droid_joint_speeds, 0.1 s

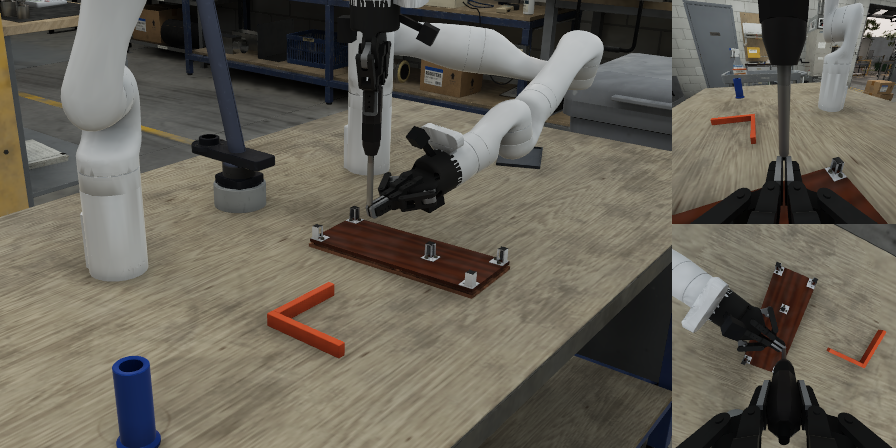R joints 34 16 -17 95 6 69 -28, 339 -35 272, 1 0 -100, 40 -91 1, 28. L joints -35 97 -70 118 20 19 91, 344 -14 87, -25 -93 -26, -97 26 0, 2. Camera 1074 -1027 571, -58 72 -38, 77 63 1

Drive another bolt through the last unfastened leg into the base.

[0.00, 0.01, 0.02, 0.01, -0.03, -0.01, -0.12, 1.00, 0.00, 0.00, 0.00, 0.00, 0.00, 0.00, 0.00, 1.00]
